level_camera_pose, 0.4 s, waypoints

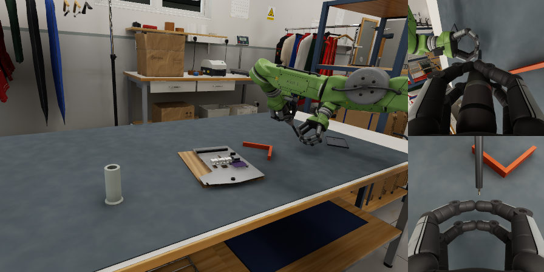R 459 354 1065, -59 72 -36, -52 0 85, 0, tips 19 -7 131, 18 6 129, -18 6 131, -18 -6 131. L 351 223 1004, 58 67 47, -57 74 -35, 0, tips 22 3 141, 18 -9 143, -18 -8 143, -18 18 146. Base. Camera 404, 2 31 95, 100 -6 0
R615588516441572464448500585000t500500500i500500500m500500500r500500500 L588556501558567547443574465000t500500500i500500500m500500500r500500500 B500500500

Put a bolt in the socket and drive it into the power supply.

R645589540466592480444497583005t500497500i500505501m500505500r500495500 L568551491540584537428554456000t496494496i500521488m500520488r500471485
